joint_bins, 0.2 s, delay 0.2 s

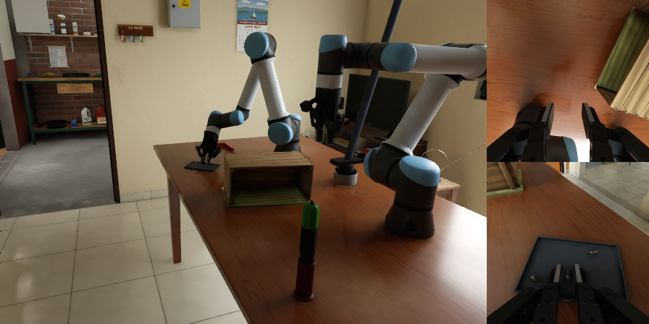R joints -43 18 141 144 39 70, 520 -407 30, 40 69 -60, 86 -51 0, 15. L joints 1 -31 119 88 90 9, 329 280 300, -1 0 -100, 14 -99 0, 39. Camera 963 1176 561, -36 -88 -31, -93 37 2

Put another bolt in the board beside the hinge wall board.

128 129 128 129 128 128 45 128 128 128 128 128 128 115
